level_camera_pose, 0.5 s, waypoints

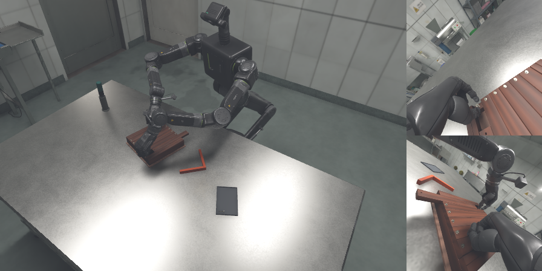R -253 1021 1148, -1 93 -36, -7 -36 -93, 0, tips 34 68 98, 21 43 63, 5 40 64, -10 38 59, -22 37 55. L -288 1005 943, 0 100 0, 75 0 66, 4, tips 12 -33 124, 20 -58 125, 7 -45 70, -10 -42 61, -22 -41 56. Base. Camera 1059, 0 68 73, 100 -1 0
R437755537499593464493464407000t500500500i500500500m500500500r500500500l500500500 L428751486500600500575500566004t500500500i500500500m500500500r500500500l500500500 B500500500

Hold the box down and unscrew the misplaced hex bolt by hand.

R436760538497594466494466406000t499488509i500499500r500500501 L428752486500600500575500566000t503486499i501515497r500500499l500500499
